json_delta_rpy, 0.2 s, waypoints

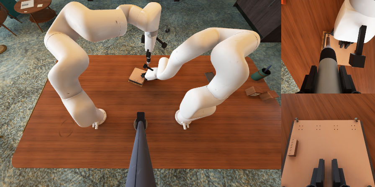R 413 -27 57, 31 71 -64, 92 -40 0, 10. L 467 -58 257, 0 0 -100, -96 26 0, 31. Camera -100 0 786, 42 0 -91, 0 -100 0

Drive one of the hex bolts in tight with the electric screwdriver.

{"right": {"position": {"x": -1.9, "y": -0.7, "z": -3.9}, "rotation": {"roll": -0.3, "pitch": 0.4, "yaw": 0.0}}, "left": {"position": {"x": 0.1, "y": 0.0, "z": 1.0}, "grip": 0.00}}
